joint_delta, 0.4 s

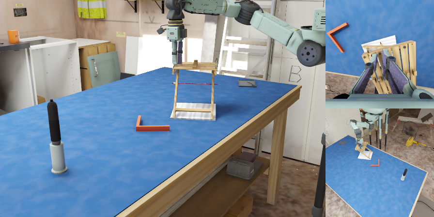R joints 15 114 -89 76 -66 97 51, 742 252 231, -2 0 -100, 20 -98 -1, 12. Torso joints 619. Base. Camera -122 1554 529, 56 -77 -32, -81 -58 -1

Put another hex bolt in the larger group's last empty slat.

R556509530538509514498503 B500500500
